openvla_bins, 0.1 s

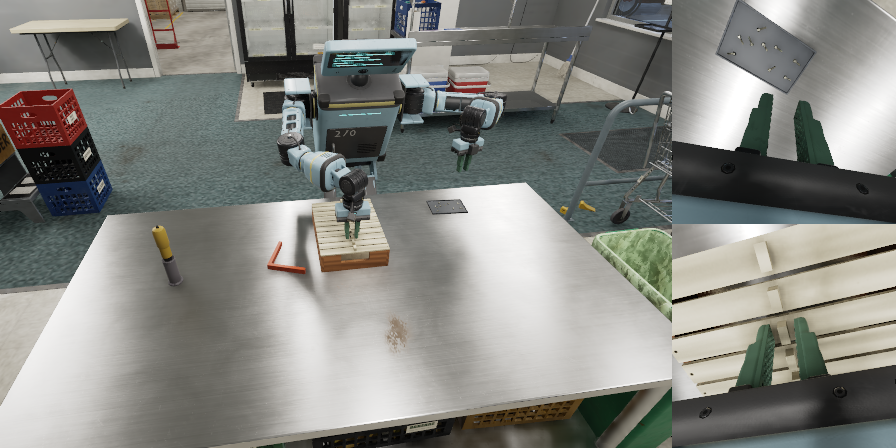R 54 37 1342, 0 80 60, -99 8 -12, 21. L 498 -220 1534, 0 80 60, 92 -23 31, 22. Base. Camera 1681, 0 -80 -60

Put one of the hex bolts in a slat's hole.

128 121 123 128 128 128 48 128 128 128 128 128 128 51 128 128 128
